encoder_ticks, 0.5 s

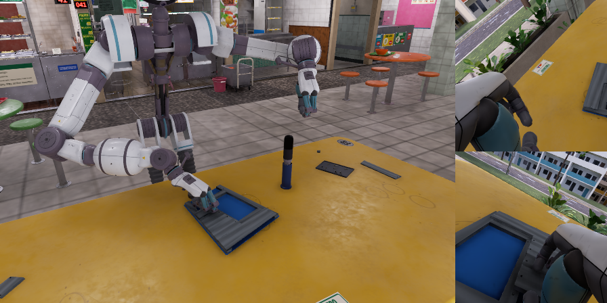R joints 43 41 -58 111 14 -46 51, 616 -38 774, 14 23 -96, 92 33 21, 20, tips 24 30 133, 25 87 135, 9 55 79. L joints 62 72 -40 117 70 -66 20, 644 360 1089, 0 1 -100, -94 34 1, 2, tips 24 -42 134, 26 -75 136, 9 -54 92. Torso joints 520. Base. Camera 1529 -368 1458, -83 38 -42, 43 90 -3
2533,2513,1382,3307,2205,1527,2634,20,24,30,133,25,87,135,9,55,79,2758,2868,1589,3378,2840,1293,2272,2,24,-42,134,26,-75,136,9,-54,92,520,0,0,2048

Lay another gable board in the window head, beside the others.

2534,2512,1382,3306,2205,1525,2633,21,24,29,133,25,88,135,9,55,79,2759,2868,1589,3378,2840,1293,2272,3,24,-41,134,26,-74,135,9,-54,92,520,0,0,2048
